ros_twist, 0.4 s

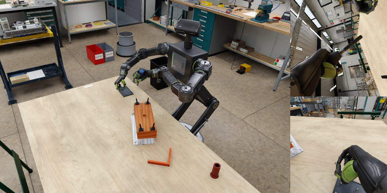R 478 -237 67, 2 61 -79, 100 -1 1, 0, tips 18 39 106, 20 52 108, 6 45 63, -10 43 56, -22 41 51. L 494 -3 287, 93 21 -30, -28 93 -24, 0, tips 16 -43 124, 17 -53 123, 6 -42 79, -10 -38 75, -23 -36 73. Base. Camera 1193 1204 1103, -45 -69 -56, -84 54 2

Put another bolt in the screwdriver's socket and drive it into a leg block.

right_twist: {linear: {x: -0.026, y: 0.066, z: 0.023}, angular: {x: 0.94, y: 0.06, z: 0.27}}
right_gripper: {position: 0.000}
right_thumb: {thumb_x: 0.000, thumb_y: 0.000, thumb_z: 0.000}
right_index: {index_x: 0.000, index_y: 0.000, index_z: 0.000}
right_middle: {middle_x: 0.000, middle_y: 0.000, middle_z: 0.000}
right_ring: {ring_x: 0.000, ring_y: 0.000, ring_z: 0.000}
right_little: {little_x: 0.000, little_y: 0.000, little_z: 0.000}
left_twist: {linear: {x: -0.039, y: -0.112, z: -0.056}, angular: {x: -0.06, y: -0.19, z: 0.23}}
left_gripper: {position: 0.000}
left_thumb: {thumb_x: 0.000, thumb_y: 0.000, thumb_z: 0.000}
left_index: {index_x: 0.000, index_y: 0.000, index_z: 0.000}
left_middle: {middle_x: 0.000, middle_y: 0.000, middle_z: 0.000}
left_ring: {ring_x: 0.000, ring_y: 0.000, ring_z: 0.000}
left_little: {little_x: 0.000, little_y: 0.000, little_z: 0.000}
cmd_vel: {linear: {x: 0.000, y: 0.000}, angular: {z: 0.000}}
